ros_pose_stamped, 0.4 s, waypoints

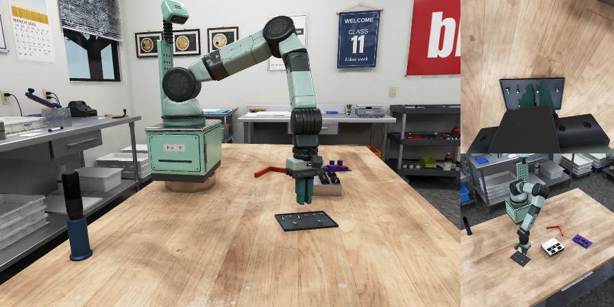R 420 -216 49, 1 -1 -100, 88 48 0, 12. Camera 391 -1065 372, -21 95 -22, 98 21 -2
pose: {position: {x: 0.4201, y: -0.2163, z: 0.0489}, orientation: {x: 0.509, y: 0.861, z: -0.002, w: 0.007}}
gripper: {position: 0.0122}

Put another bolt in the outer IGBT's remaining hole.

pose: {position: {x: 0.4328, y: -0.2491, z: 0.0210}, orientation: {x: 0.533, y: 0.846, z: -0.001, w: 0.000}}
